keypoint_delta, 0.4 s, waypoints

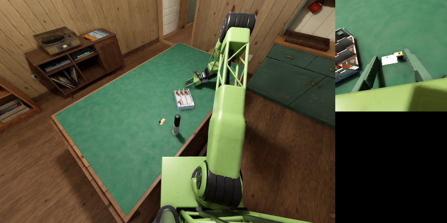R 187 778 895, -78 62 9, 12 0 99, 65. Base. Head 0 54. Camera 790, 0 81 59, 100 0 0

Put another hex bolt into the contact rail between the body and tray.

R504491500498501496500500504 B500500500
